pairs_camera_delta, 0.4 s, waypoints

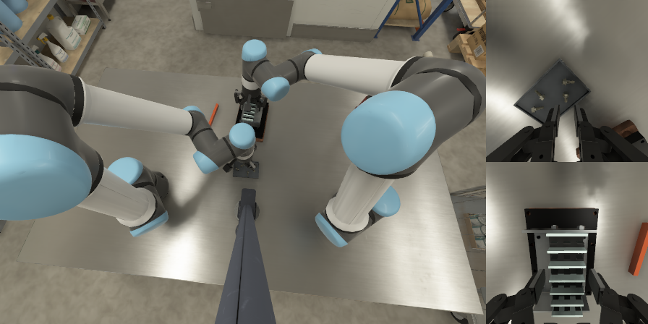R 32 -243 874, -1 37 93, -98 -18 6, 65. L 4 -5 846, 2 26 97, -67 -71 20, 22. Camera 838, 0 -36 -93

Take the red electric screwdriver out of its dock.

R: position x=+36 y=-24 z=-51 rotation rx=-0.4 ry=-0.2 rz=-0.5
